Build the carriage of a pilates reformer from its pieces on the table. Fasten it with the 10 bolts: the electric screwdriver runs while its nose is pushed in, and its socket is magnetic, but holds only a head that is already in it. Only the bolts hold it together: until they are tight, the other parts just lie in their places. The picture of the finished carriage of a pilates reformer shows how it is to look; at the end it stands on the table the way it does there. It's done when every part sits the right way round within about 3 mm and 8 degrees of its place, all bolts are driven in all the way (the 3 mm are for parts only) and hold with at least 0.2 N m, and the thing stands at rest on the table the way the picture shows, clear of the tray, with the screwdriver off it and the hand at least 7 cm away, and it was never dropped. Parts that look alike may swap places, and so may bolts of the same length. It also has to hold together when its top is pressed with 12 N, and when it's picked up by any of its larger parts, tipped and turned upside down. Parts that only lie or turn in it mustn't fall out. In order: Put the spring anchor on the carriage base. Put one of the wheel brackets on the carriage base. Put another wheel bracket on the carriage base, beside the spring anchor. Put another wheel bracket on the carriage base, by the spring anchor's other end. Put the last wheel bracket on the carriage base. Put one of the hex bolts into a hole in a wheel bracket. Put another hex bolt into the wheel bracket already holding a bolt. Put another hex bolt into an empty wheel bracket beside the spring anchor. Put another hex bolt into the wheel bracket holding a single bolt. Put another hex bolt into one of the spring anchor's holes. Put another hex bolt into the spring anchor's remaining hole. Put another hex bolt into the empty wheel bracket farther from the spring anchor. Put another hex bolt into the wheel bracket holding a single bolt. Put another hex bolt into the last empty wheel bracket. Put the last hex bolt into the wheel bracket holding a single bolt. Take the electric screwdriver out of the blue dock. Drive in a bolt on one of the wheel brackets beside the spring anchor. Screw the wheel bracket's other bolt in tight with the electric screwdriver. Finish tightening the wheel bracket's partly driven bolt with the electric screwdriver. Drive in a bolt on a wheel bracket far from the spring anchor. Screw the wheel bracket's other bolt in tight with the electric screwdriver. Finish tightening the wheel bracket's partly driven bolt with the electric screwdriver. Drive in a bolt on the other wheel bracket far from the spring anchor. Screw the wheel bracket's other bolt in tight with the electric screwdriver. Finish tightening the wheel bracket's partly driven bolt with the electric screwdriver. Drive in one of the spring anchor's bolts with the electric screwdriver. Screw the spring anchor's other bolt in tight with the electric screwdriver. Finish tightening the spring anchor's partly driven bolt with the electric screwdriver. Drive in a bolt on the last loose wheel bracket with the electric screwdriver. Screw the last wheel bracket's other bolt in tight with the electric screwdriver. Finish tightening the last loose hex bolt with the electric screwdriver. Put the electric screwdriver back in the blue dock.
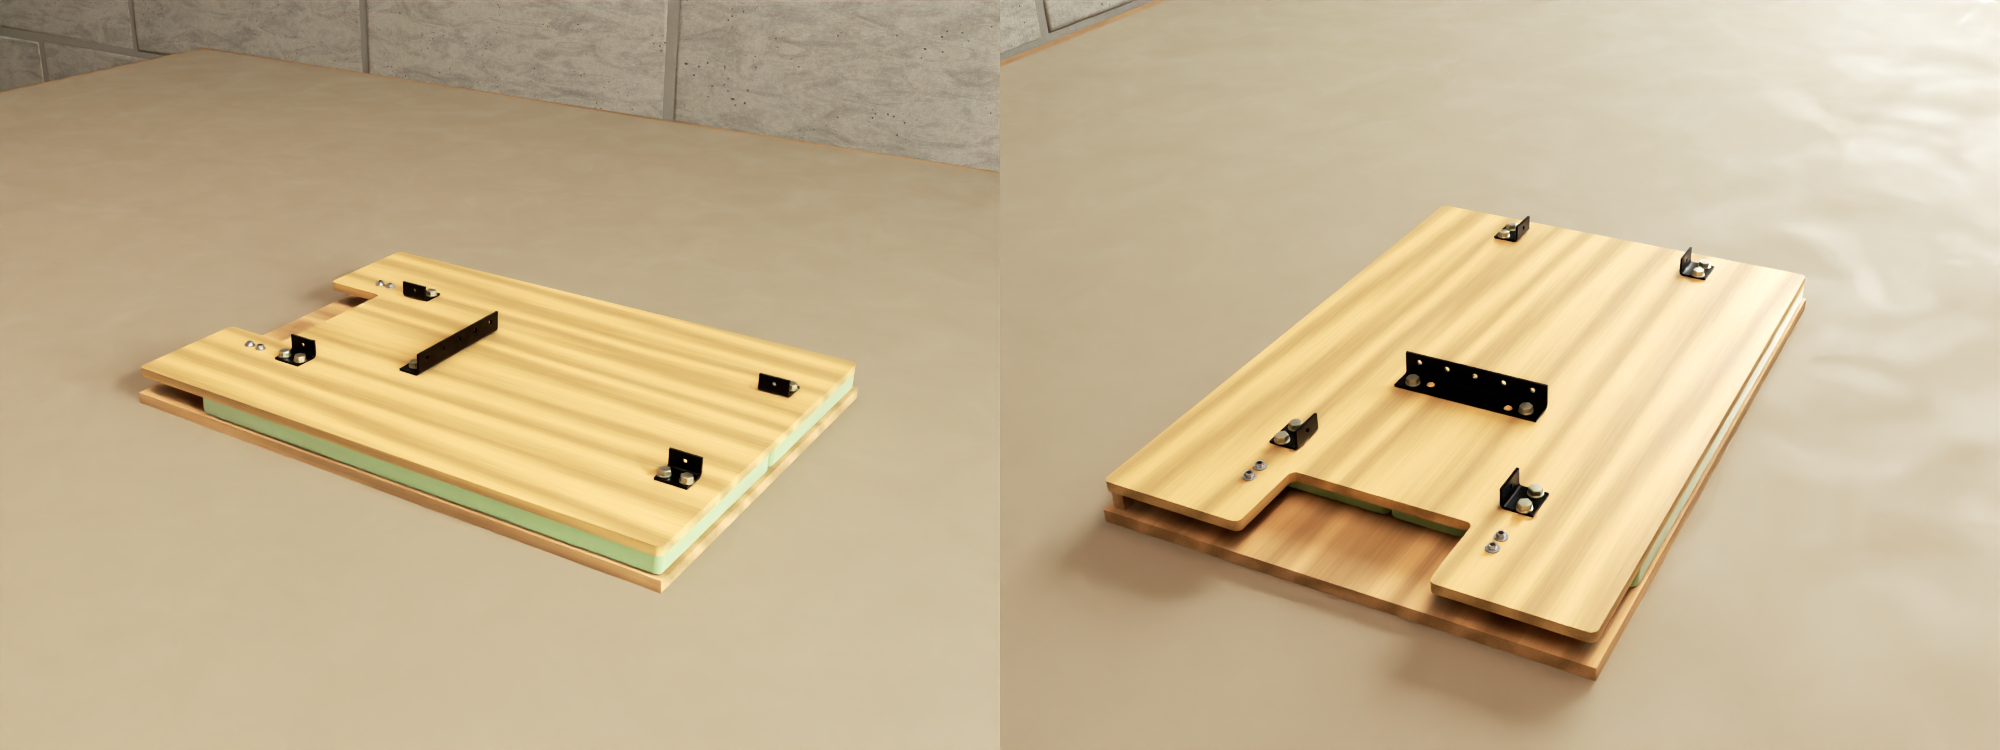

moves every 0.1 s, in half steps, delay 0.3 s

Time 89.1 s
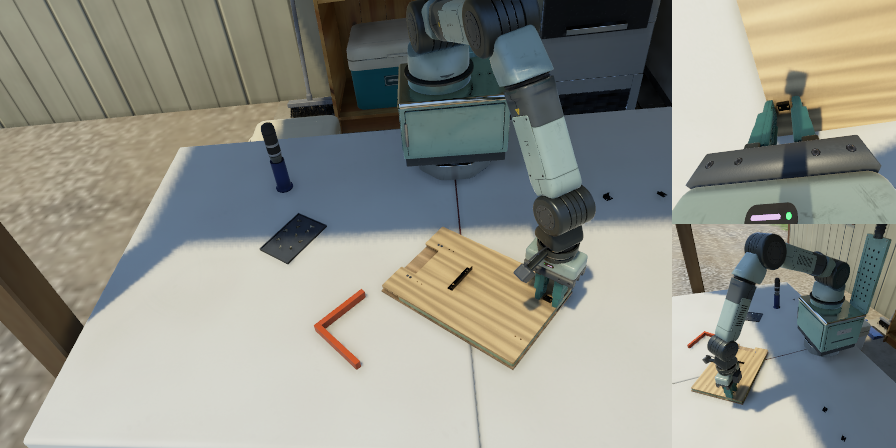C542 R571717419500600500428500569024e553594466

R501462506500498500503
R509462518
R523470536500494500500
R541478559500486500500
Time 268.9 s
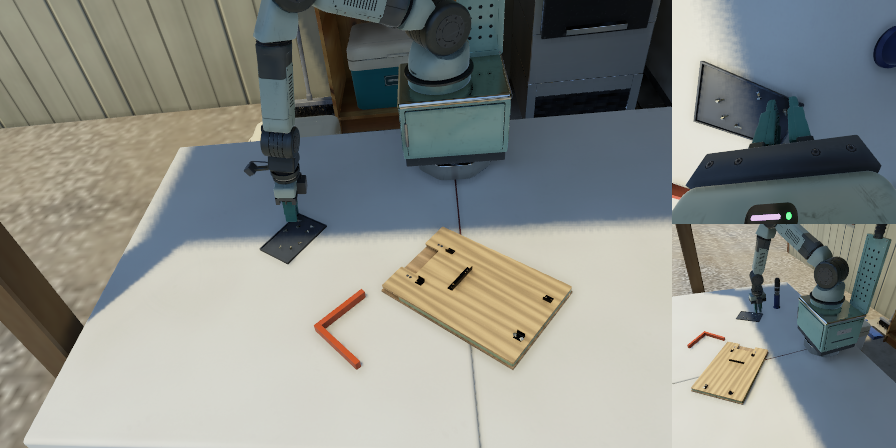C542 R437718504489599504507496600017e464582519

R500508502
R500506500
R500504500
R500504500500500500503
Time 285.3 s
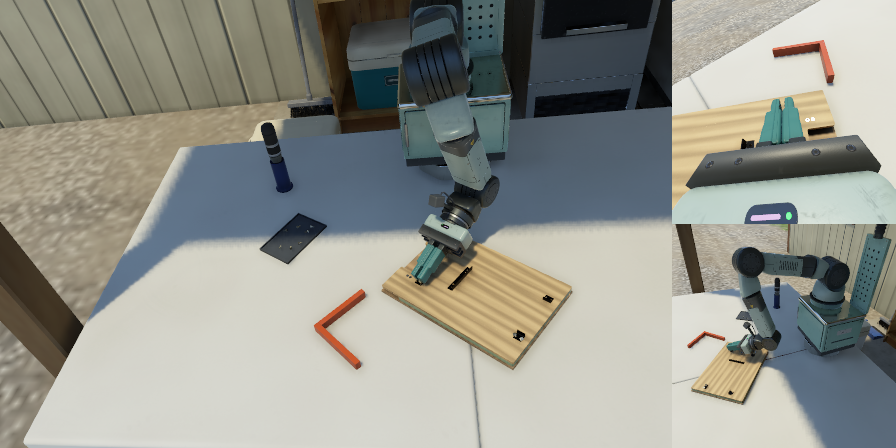C542 R509711436437540434428500569005e526609461

hold
hold
R500502500
hold
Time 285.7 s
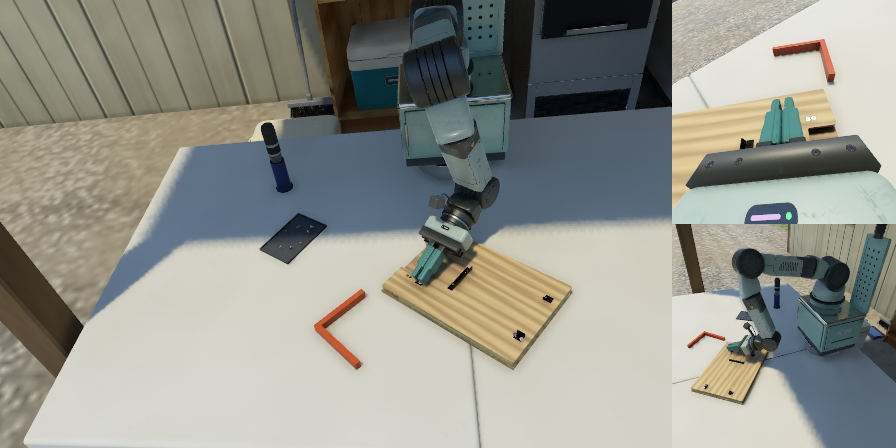C542 R509712436437540434428500569005e526610461

hold
hold
hold
R498502500
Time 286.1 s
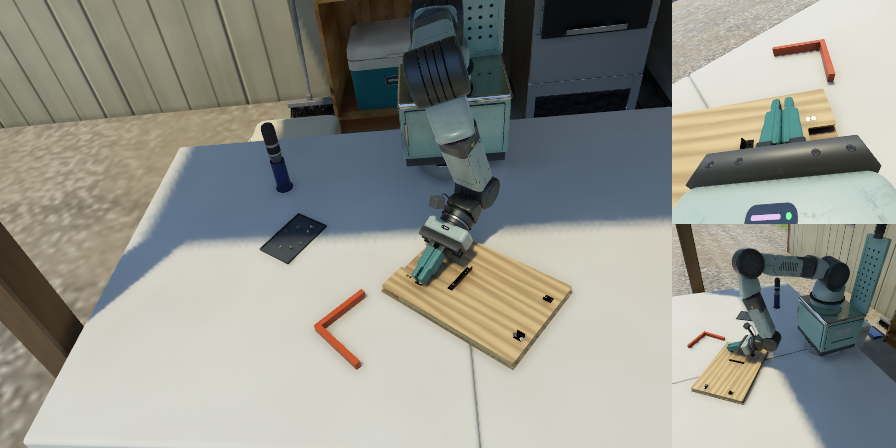C542 R509712436436540434428500569005e526610461

hold
R500502500
R502502502
R501502504
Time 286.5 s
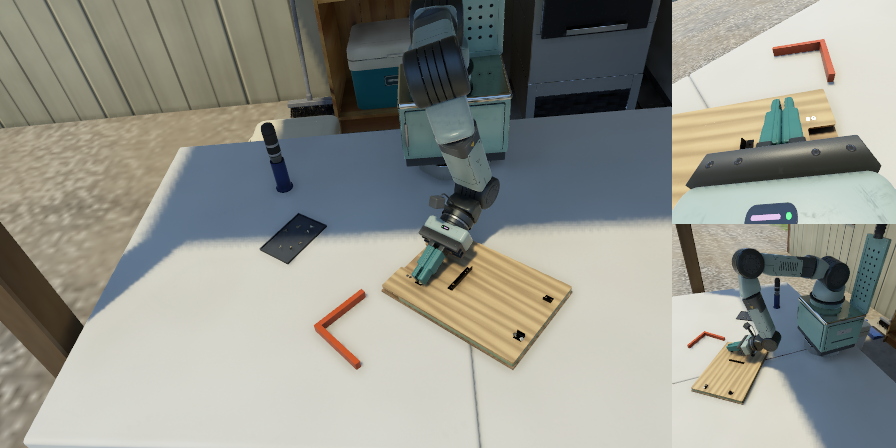C542 R509712436437540434428500569005e526610461

R501502506
R498500502
hold
R498500498
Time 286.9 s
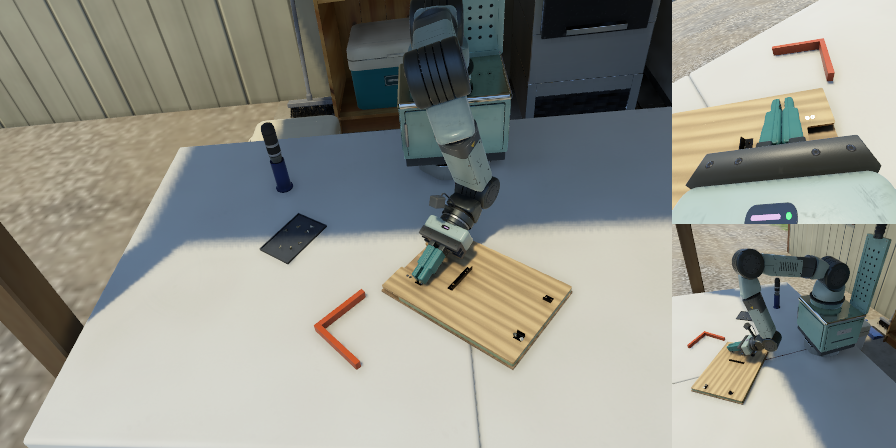C542 R509712436437540434428500569005e526611461

R501500496
R502500498
R504500503
hold
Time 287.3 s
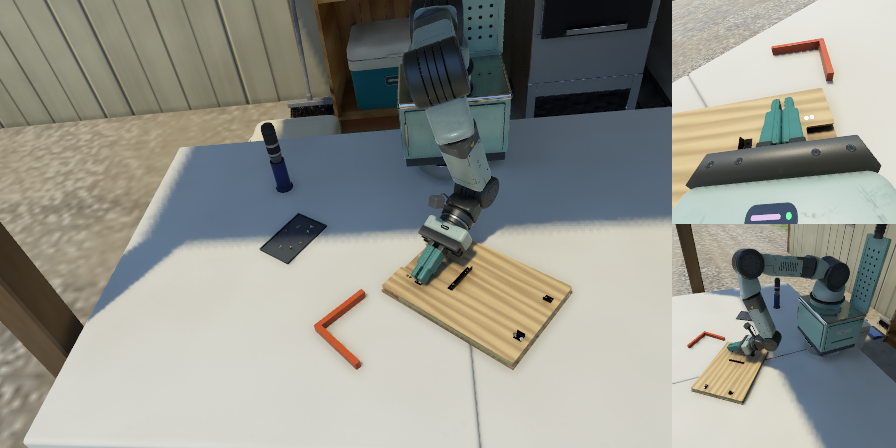C542 R509712436437540434428500569005e526611461

R498500502
hold
R498500498
hold
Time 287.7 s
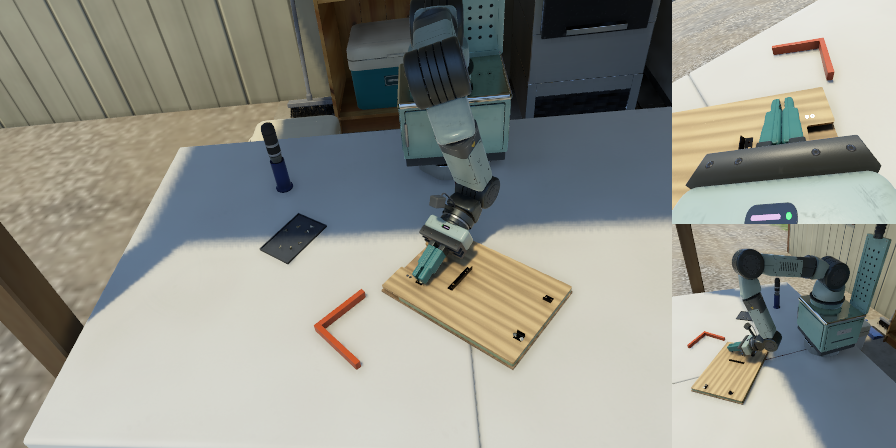C542 R509712436437540434428500569005e526611461

R502498498
hold
R500500500
R500502502
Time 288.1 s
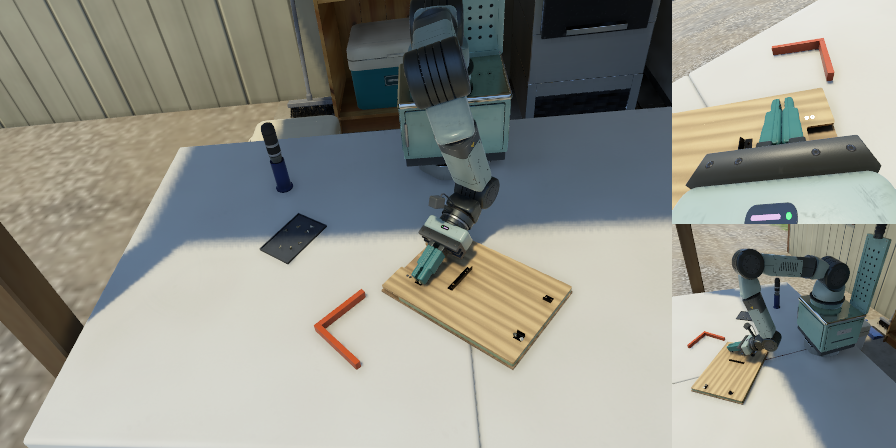C542 R509712436437540434428500569005e526611461

R500504500
hold
hold
hold
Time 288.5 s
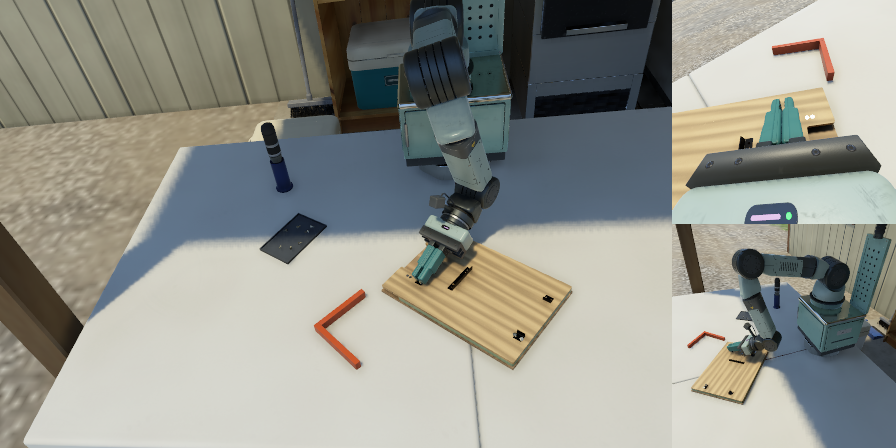C542 R509712436437540434428500569005e526611461

hold
hold
hold
hold
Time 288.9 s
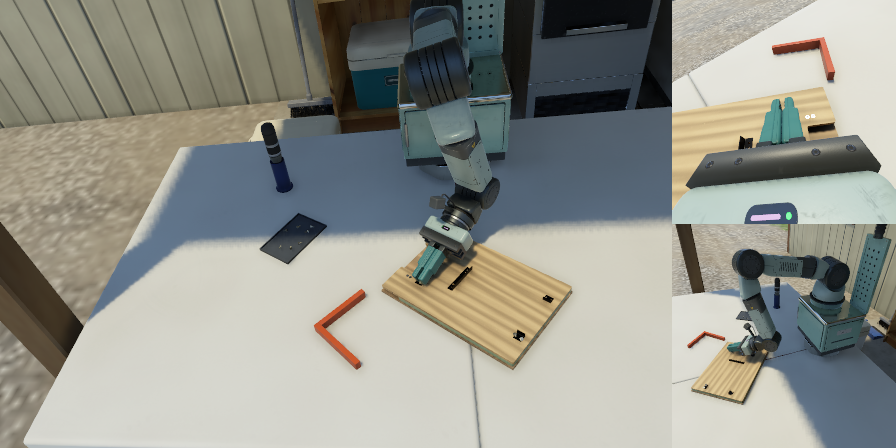C542 R509712436437540434428500569005e526611461

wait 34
R500502500
hold
R500502500500500500514
R500500500500500500504
hold
R500494500
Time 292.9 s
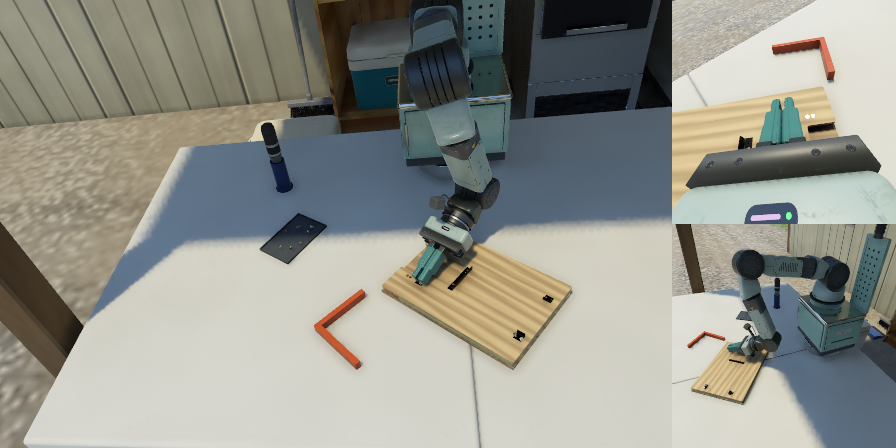C542 R509713436437540434428500569005e526611461

R500486498500500500496
R502476498e493478505
R502468500500500500509
R495468505505500497500
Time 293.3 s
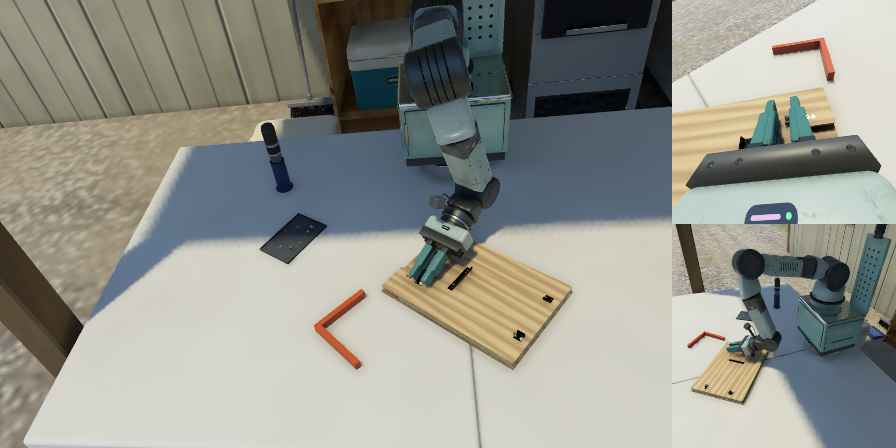C542 R509712436437540434428500569019e526611461

R488470510511500492500
R477480519521500479500
R465492529534500467500
R455496542540500462500
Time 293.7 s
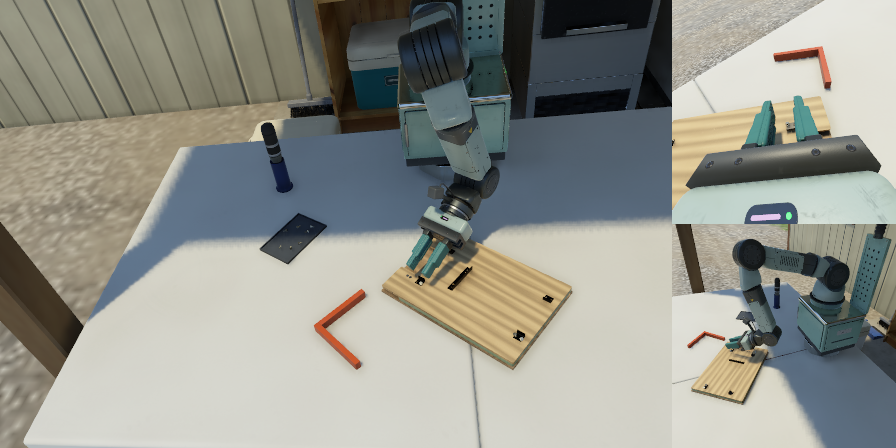C542 R508704437438545436428500569028e523600464

R443496552540500462500
R434498561538500463500
R427498567536500465500
R424500569533498469500
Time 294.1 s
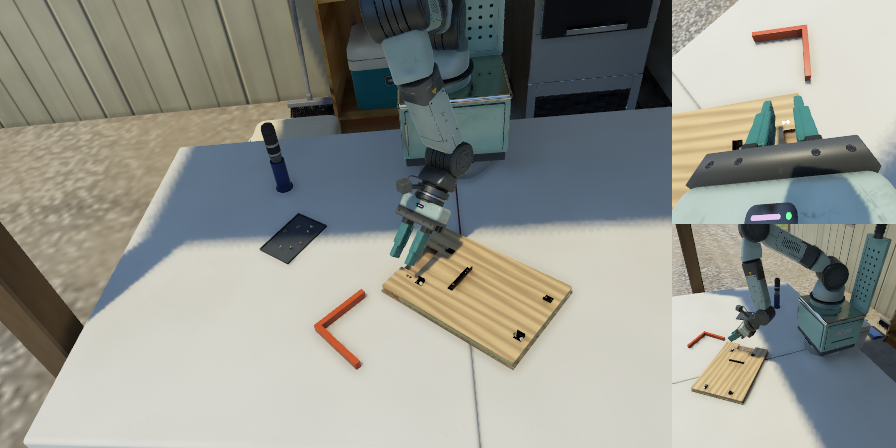C542 R500703444451571449428500569028e512584473

R422500571531498472500e447468567
R420502571526500474500
R420502569524500475500
R423502567521498479500
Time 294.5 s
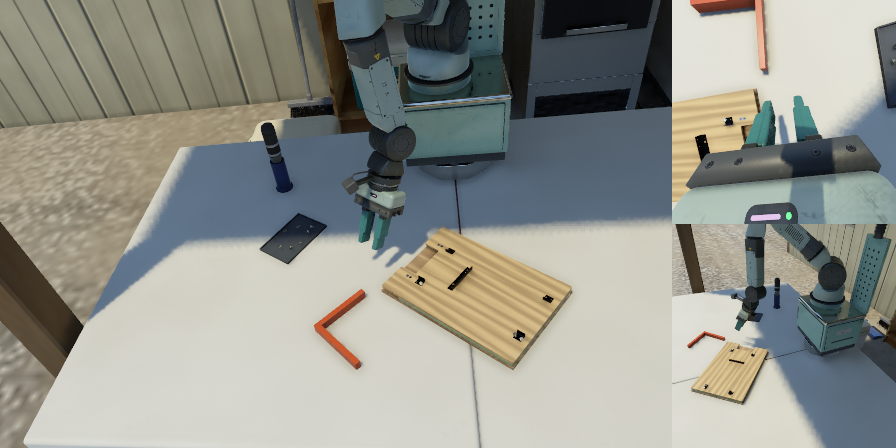C542 R482703461474593473427499569028e495569494

R425502563519500481500
R421502565519500483500e501516482
R421502563519498485500
R422510561516498486500
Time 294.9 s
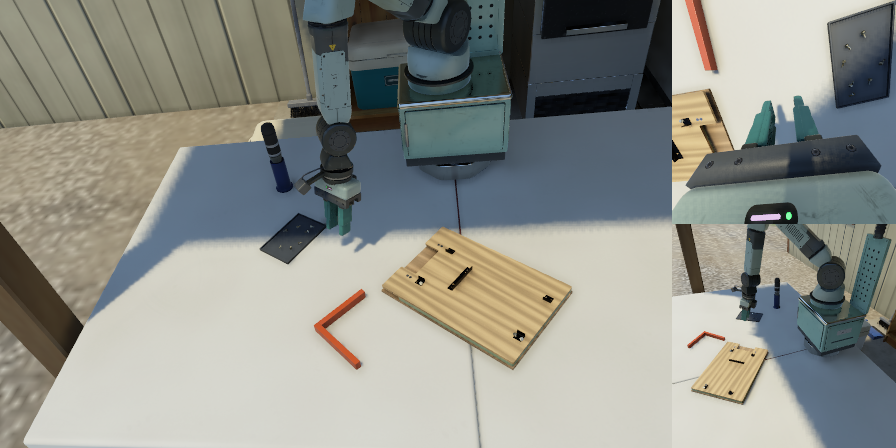C542 R467703474488598487427500568028e491567499

R422520561514500488500e466548487
R422534559511500492500
R435542551509498493500e454560495
R458544534e467554489
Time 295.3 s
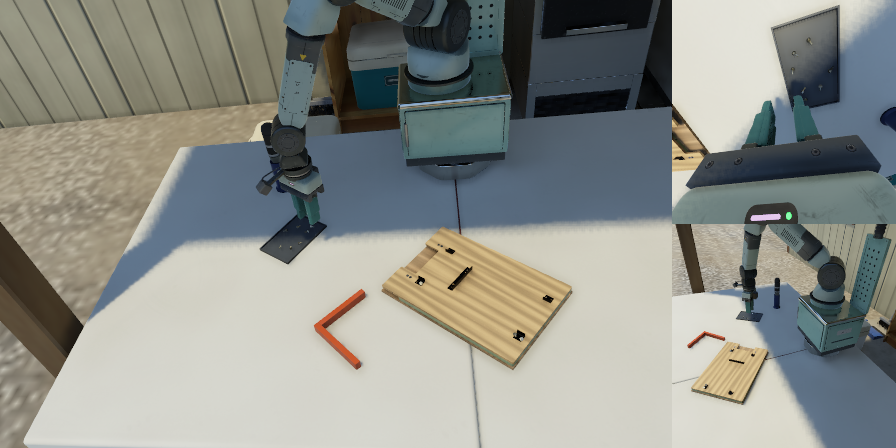C542 R449705488500600499427500568028e488573496

R486536510
R498520500
hold
hold
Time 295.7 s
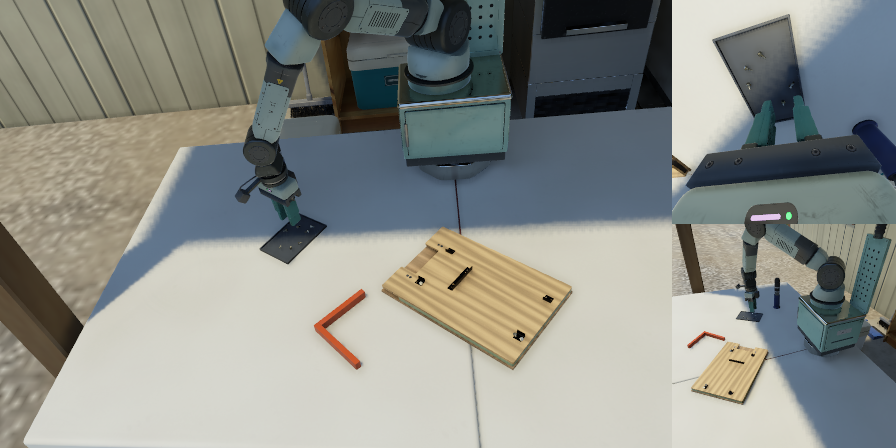C542 R438713496504600505426500567028e479585494

hold
hold
hold
hold
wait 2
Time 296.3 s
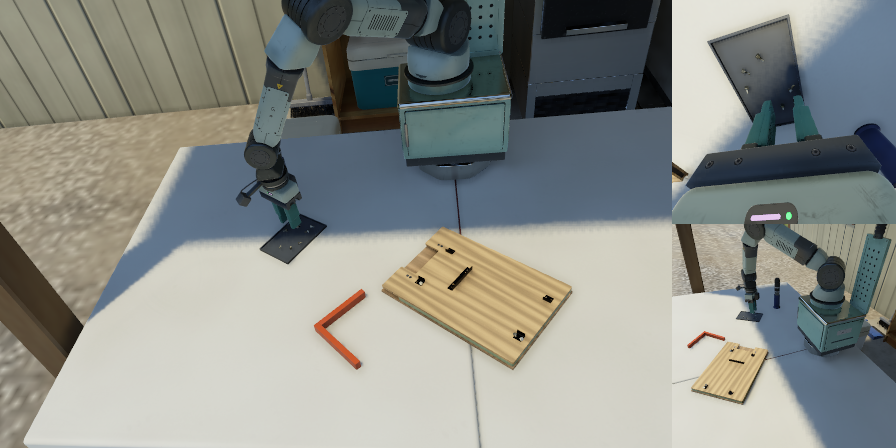C542 R437715496504600505426500567028e478587493

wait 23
R502500500500500500496
R504502501
R508506501500500500496
R510506504
R508508503500500500496
R504508503
R504510503500500500496
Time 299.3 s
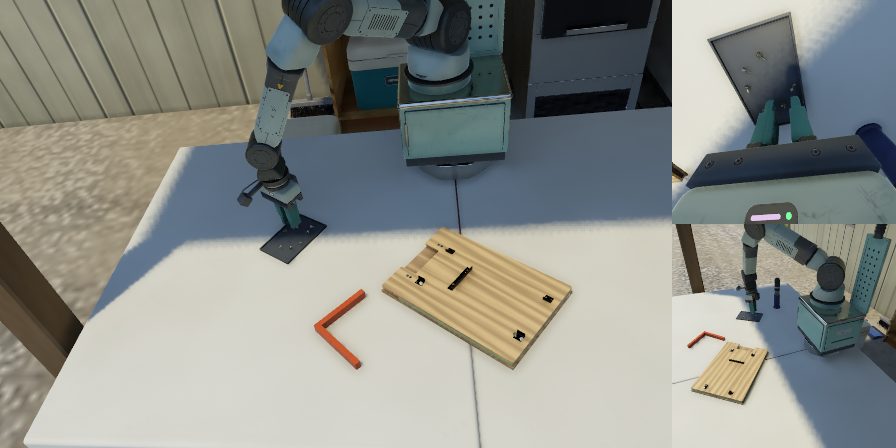C542 R438715497504600505426500567021e478587493

R504510501
R502510500
R498510500
R498510498
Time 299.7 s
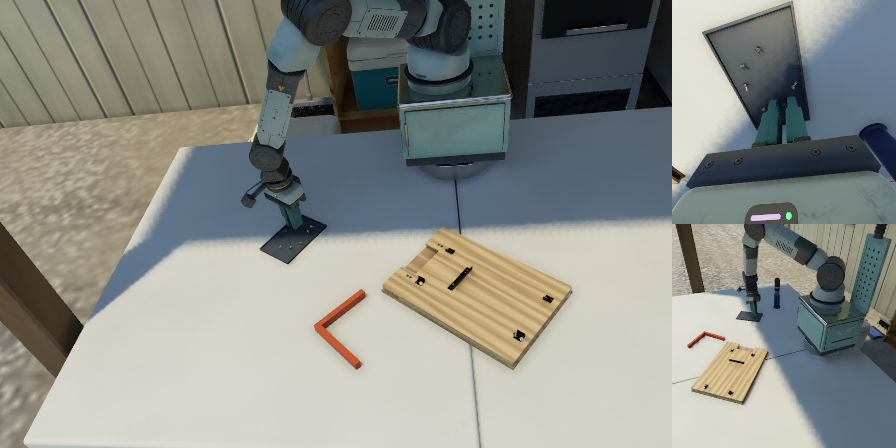C542 R440717497504600505426500567013e478588493

R500510498
R500508500500500500503
R500506500
hold
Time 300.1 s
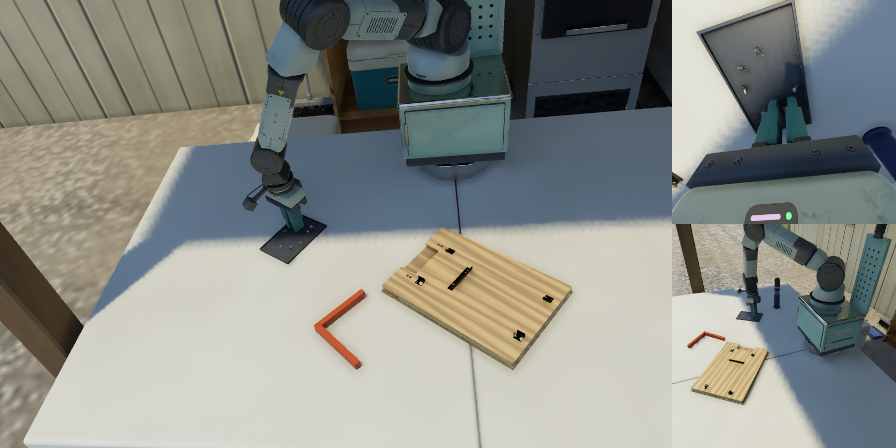C542 R440720497504600505426500567013e477590493

R498502500500500500495
R496500497
R493500493
R493500491
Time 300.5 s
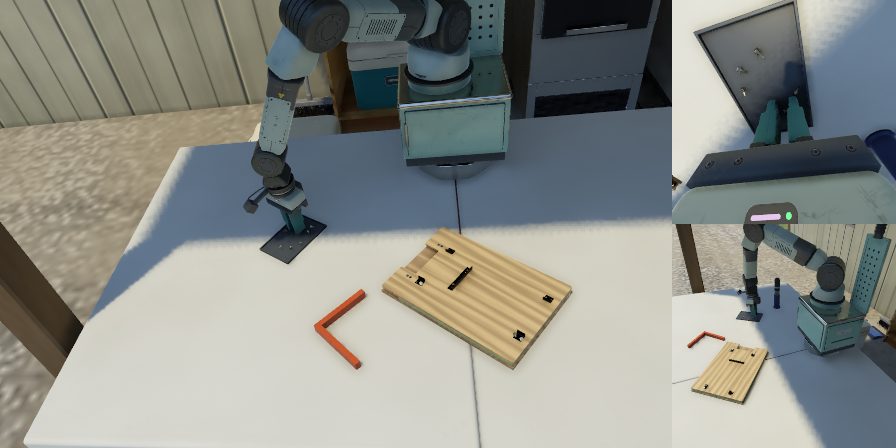C542 R440721497504600505426500567016e476591493

hold
hold
R500502500
R500502500500500500497
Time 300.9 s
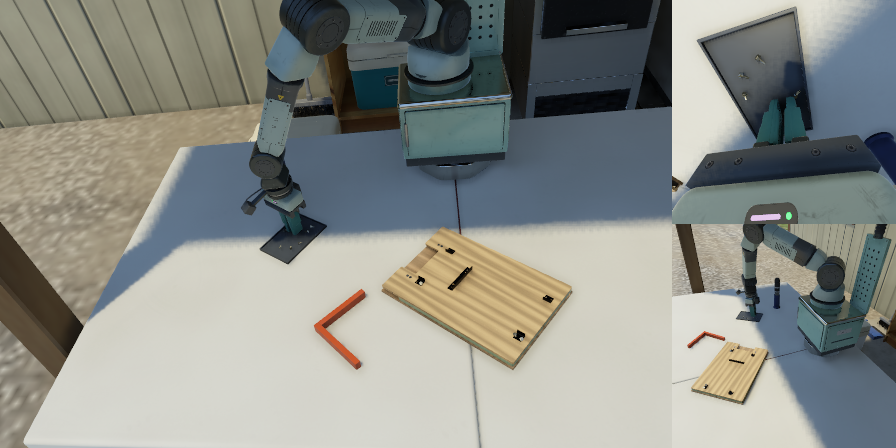C542 R439721496504600505426500567010e476591492

hold
hold
hold
hold
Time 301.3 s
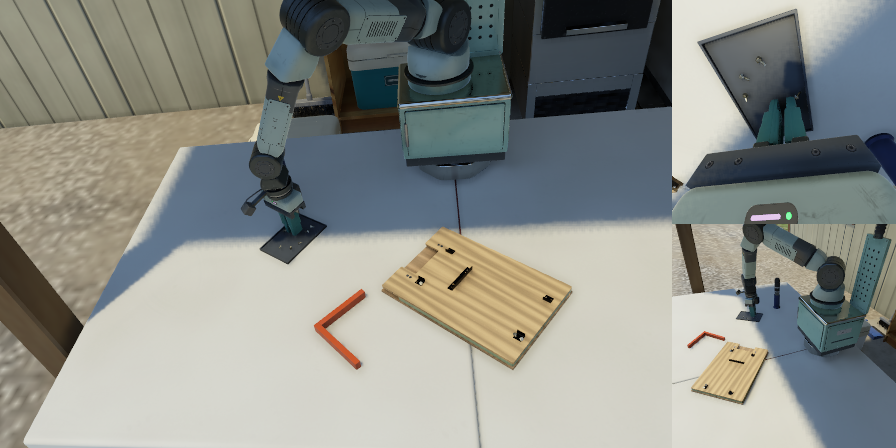C542 R438721496504600505426500567006e476592492

R500500500500500500497
hold
hold
R500500500500500500505
hold
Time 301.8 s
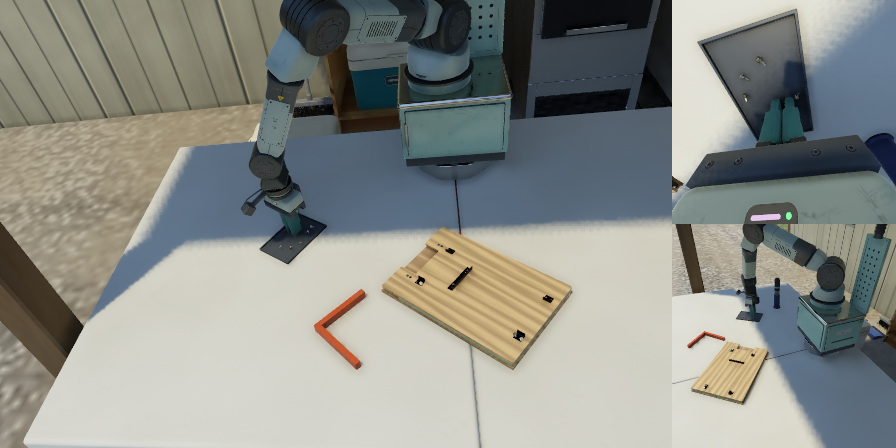C542 R438721496504600505426500567006e476592492

hold
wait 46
R500492500
R500480500
R498466500
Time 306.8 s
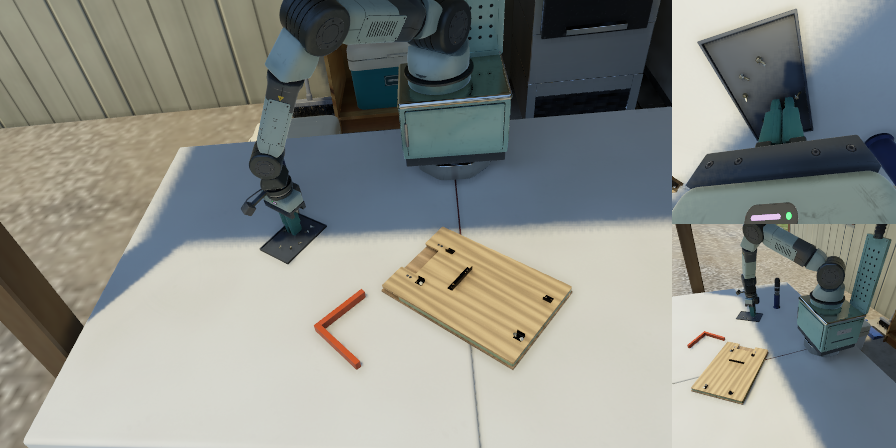C542 R438721496504600505426500567006e476592492

R498452500
R500432500
R498410500
R500402498
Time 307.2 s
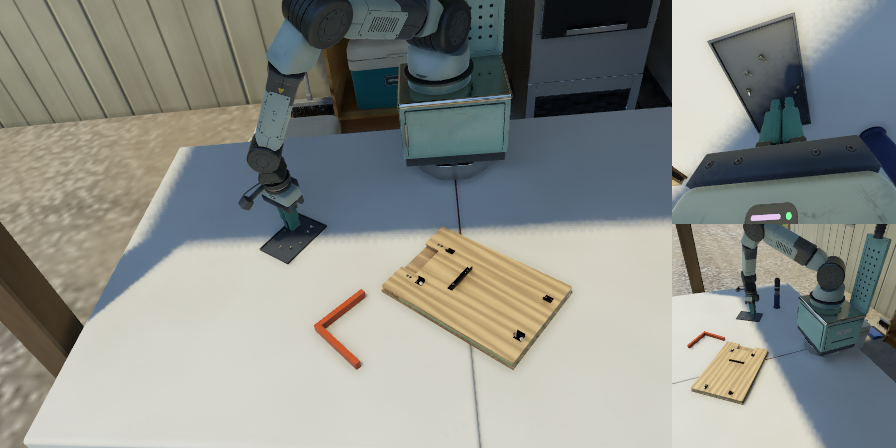C542 R438716496504600505426500567006e478588492

R507398497500498500500
R512402490498494502500
R519404483495488503500e562438516
R526408478491478507500
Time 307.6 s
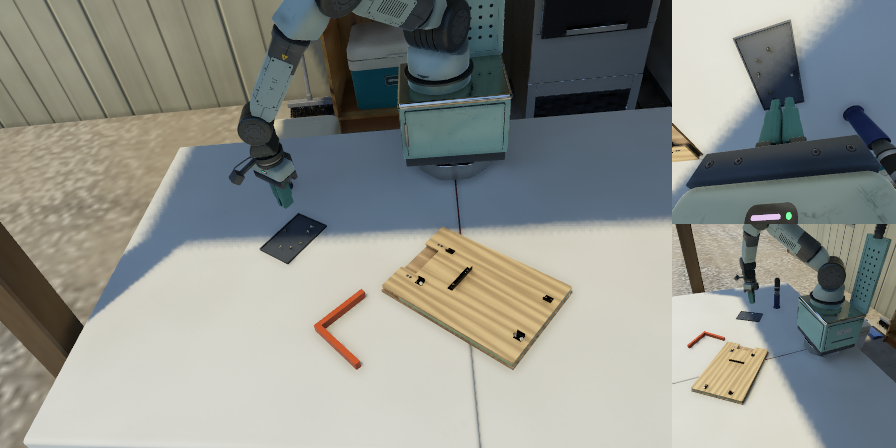C542 R439696495504600504426500567006e487576494

R533410473486468510500
R539422468480458511500
R547430459474448512500
R550446455470444510500
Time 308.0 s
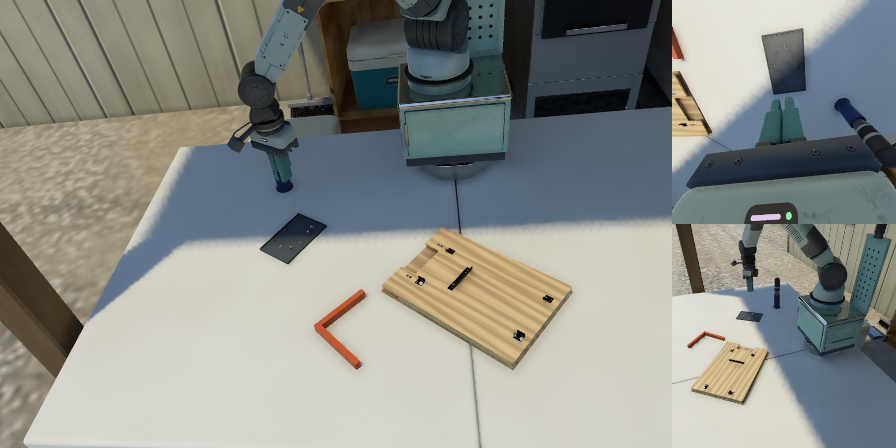C542 R444672490498600497416500554006e503557502

R548462453469442507500
R550478453467442503500
R552488453468442499500
R555496458468442495500
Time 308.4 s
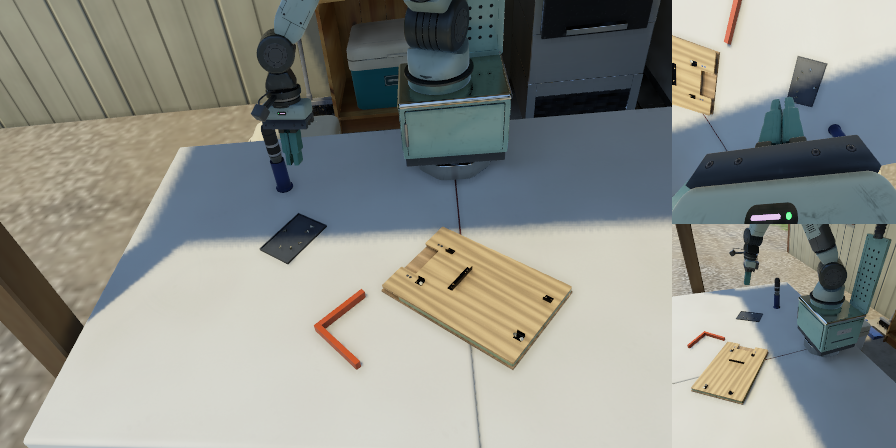C542 R454661482495597477402500520006e510547515

R557498460469444493500
R558498463469444489500
R558498463472444485500
R558498463472444484500
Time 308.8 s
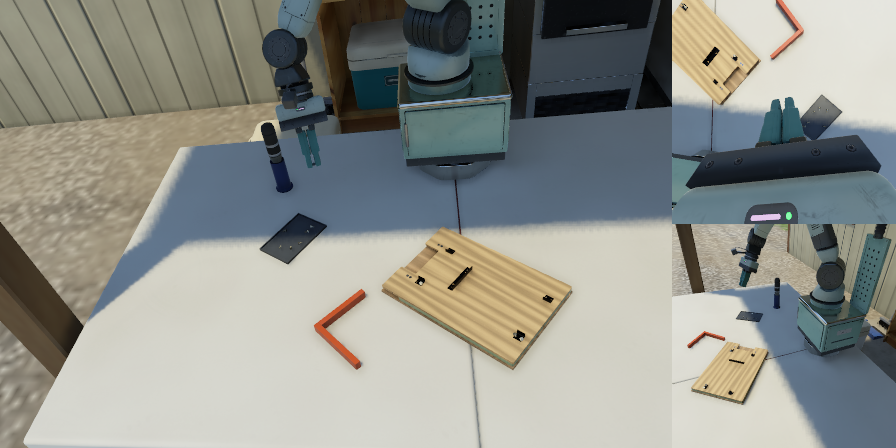C542 R465658472511589456403500476006e508545524

R556498464474446482500
R556498468477448478500e447538478
R555498470479446477500
R555502472484448475500
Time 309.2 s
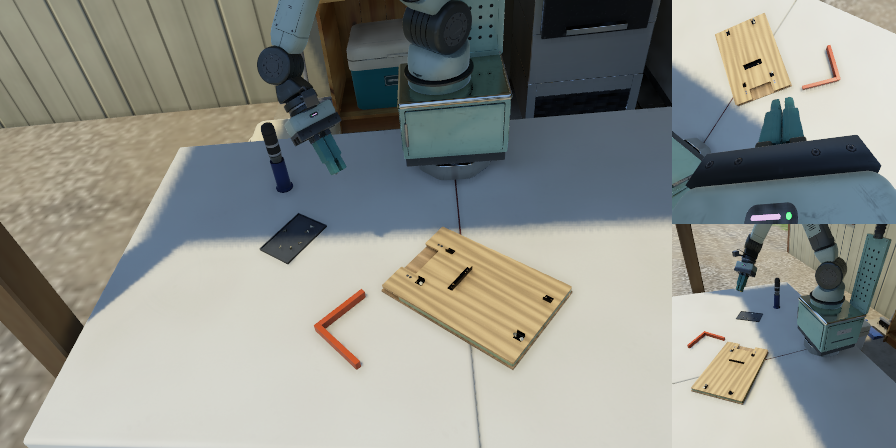C542 R478658464540576449421500439006e499549522

R555510472486450475500
R555524472488448474500
R551536474490450472500
R546554475494454475500
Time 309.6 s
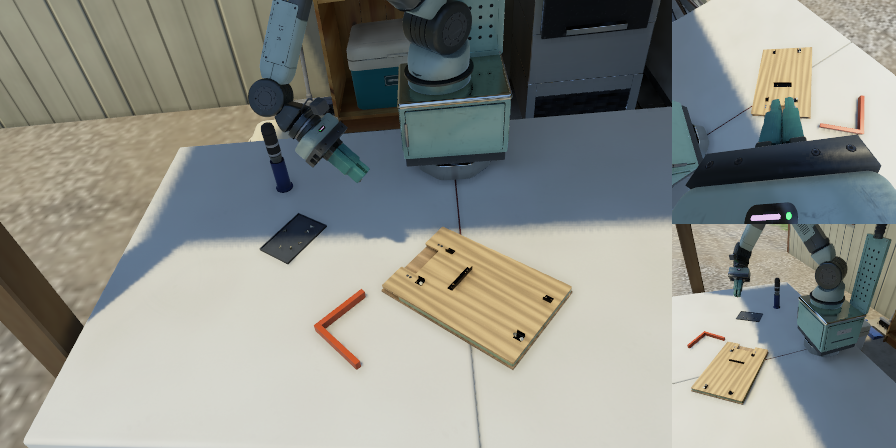C542 R490658457570560461452500412006e489558516

R544572475495458477500
R537584482499468482500
R530590489500476486500e491602440
R521594493499486492500
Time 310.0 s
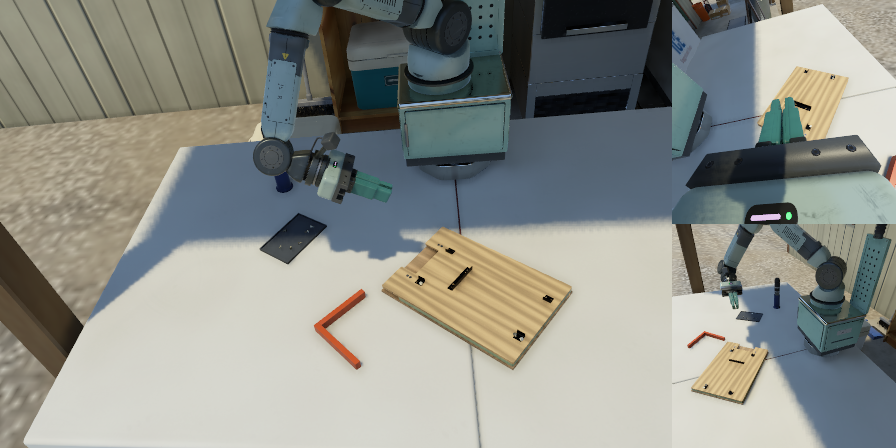C542 R502670451591540492491500400006e477582498

R513596496498494498500
R509600495
R507602495500500500500
R505582497
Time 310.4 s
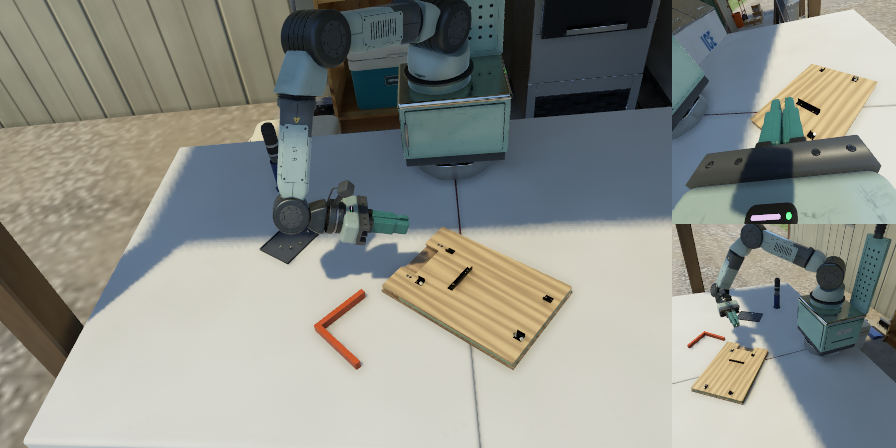C542 R507688449594533503503500400006e476599489

R500554498
R498528500
R500508500
hold
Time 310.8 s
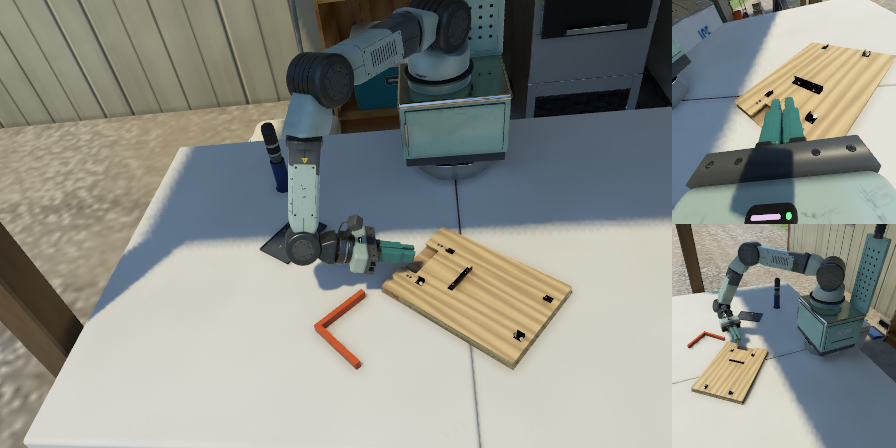C542 R508707448594533503504500400006e474617485

hold
hold
hold
hold
hold
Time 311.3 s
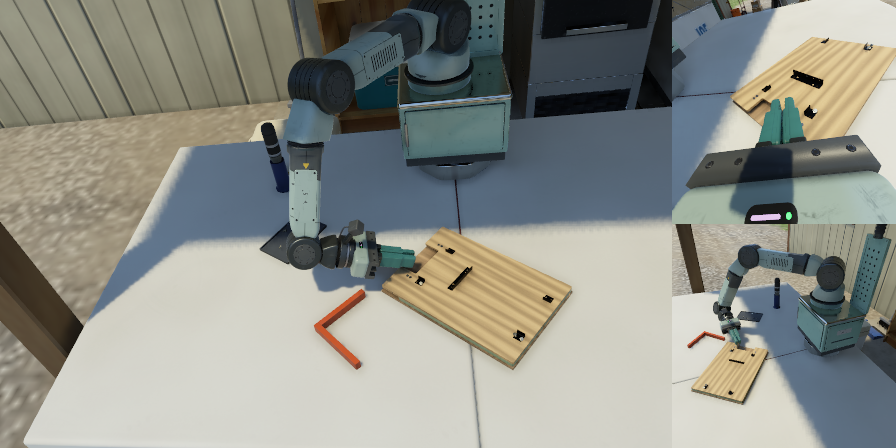C542 R508709448594533503503500400006e474620484

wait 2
R501500492
R504500476
R508502465
R508506463
R507510469
R505512481
R502510490
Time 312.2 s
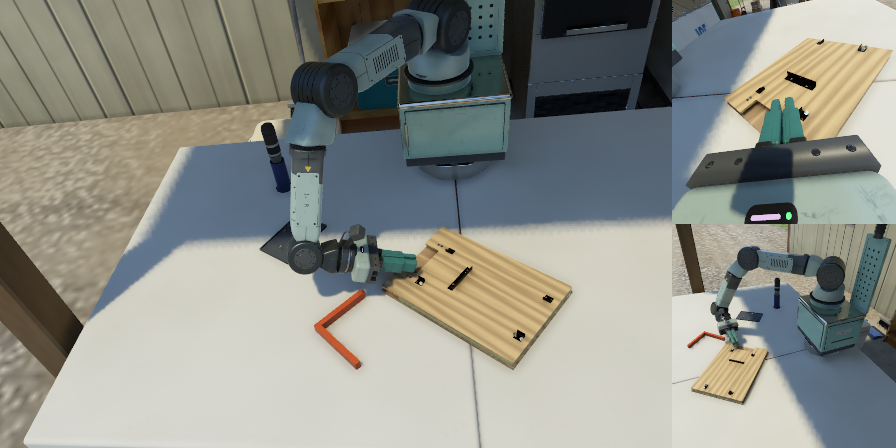C542 R509709444594533503504500400006e476622483

R501508496
R500506500
R500504502
hold
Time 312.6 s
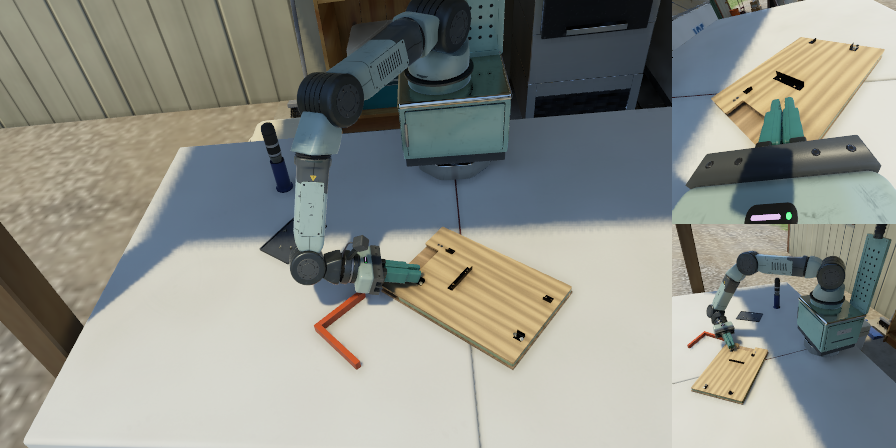C542 R510711439594533503504500400006e478627481

hold
hold
hold
hold
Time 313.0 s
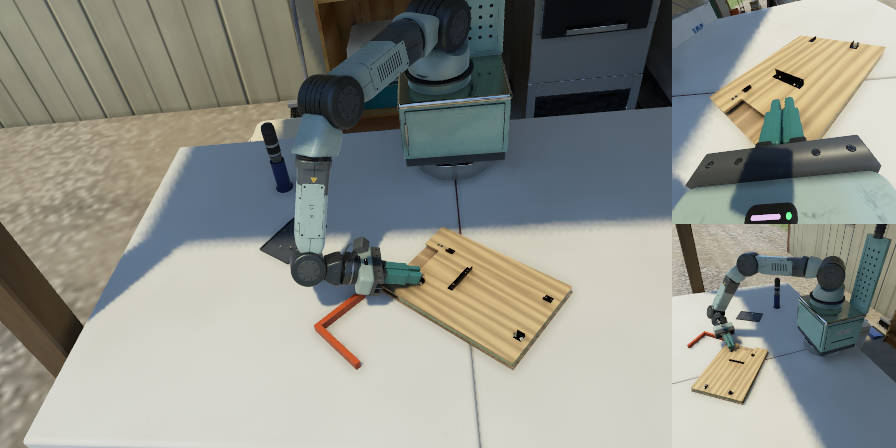C542 R510712439594533503503500400006e478628481

hold
hold
hold
hold
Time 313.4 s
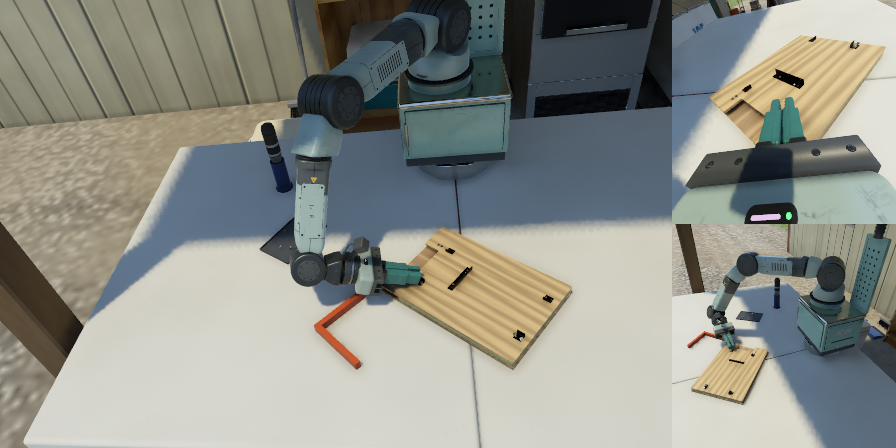C542 R510712439594533503503500400006e478628481

hold
R502502500
hold
R500502500
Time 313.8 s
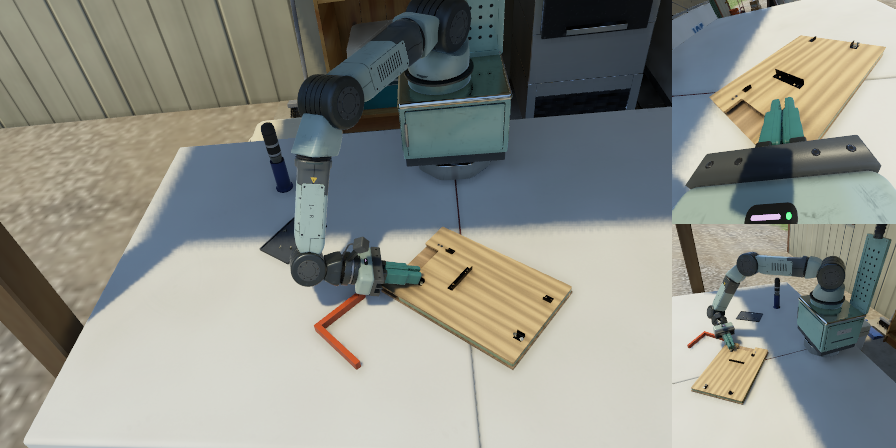C542 R510712439594533503503500400006e478627481

R500502500
hold
hold
hold
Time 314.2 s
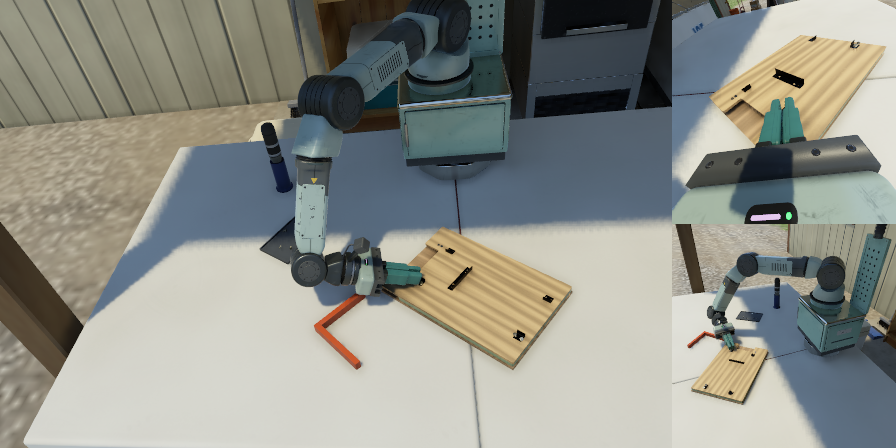C542 R510713439594533503503500400006e478628481

hold
hold
hold
hold
